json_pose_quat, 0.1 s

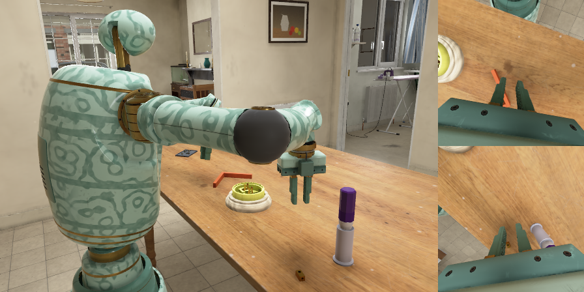R 421 -390 133, 0 0 -100, 91 -42 0, 21. L 429 151 111, -23 -14 -96, -13 99 -11, 22. Base. Camera -133 -947 486, 48 84 -26, 86 -50 -4
{"right": {"position": [0.421, -0.390, 0.133], "rotation": [0.002, 0.843, 0.538, 0.000], "gripper": 0.021}, "left": {"position": [0.429, 0.151, 0.111], "rotation": [0.121, 0.059, -0.989, 0.062], "gripper": 0.022}, "base": [0.000, 0.000, 0.000]}

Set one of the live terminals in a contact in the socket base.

{"right": {"position": [0.421, -0.390, 0.132], "rotation": [0.002, 0.843, 0.538, -0.001]}, "left": {"position": [0.423, 0.205, 0.107], "rotation": [0.152, 0.090, -0.982, 0.069]}}
